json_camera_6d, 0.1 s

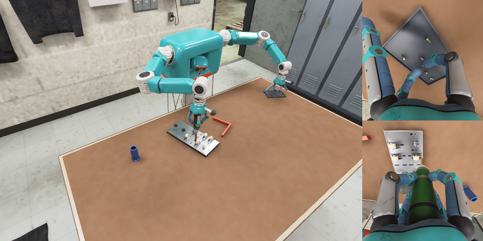R 82 8 1052, -4 77 63, -100 1 -7, 28, tips 0 -21 122, 22 0 122, 0 20 123, -19 0 122. L 758 -233 1619, 0 76 65, 19 63 -75, 9, tips 0 11 111, 92 0 112, 0 -11 111, -97 0 108. Base. Camera 895, 0 -76 -65
{"right": {"position": [0.082, 0.008, 1.052], "rotation": [0.061, 0.635, -0.770, -0.998, 0.011, -0.070], "gripper": 0.028, "thumb": [0.000, -0.021, 0.122], "index": [0.022, 0.000, 0.122], "middle": [0.000, 0.020, 0.123], "ring": [-0.019, 0.000, 0.122]}, "left": {"position": [0.758, -0.233, 1.619], "rotation": [0.982, -0.118, 0.145, 0.188, 0.634, -0.750], "gripper": 0.009, "thumb": [0.000, 0.011, 0.111], "index": [0.092, 0.000, 0.112], "middle": [0.000, -0.011, 0.111], "ring": [-0.097, 0.000, 0.108]}, "base": [0.000, 0.000, 0.000]}

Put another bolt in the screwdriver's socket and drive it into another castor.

{"right": {"position": [0.082, 0.009, 1.054], "rotation": [0.061, 0.635, -0.770, -0.998, 0.011, -0.069], "gripper": 0.013, "thumb": [0.000, 0.010, 0.101], "index": [-0.021, -0.003, 0.084], "middle": [0.001, -0.022, 0.085], "ring": [0.022, -0.003, 0.086]}, "left": {"position": [0.758, -0.233, 1.619], "rotation": [0.982, -0.118, 0.145, 0.187, 0.634, -0.750], "gripper": 0.009, "thumb": [0.000, 0.011, 0.111], "index": [0.096, 0.000, 0.108], "middle": [0.000, -0.011, 0.111], "ring": [-0.096, 0.000, 0.108]}, "base": [0.000, 0.000, 0.000]}
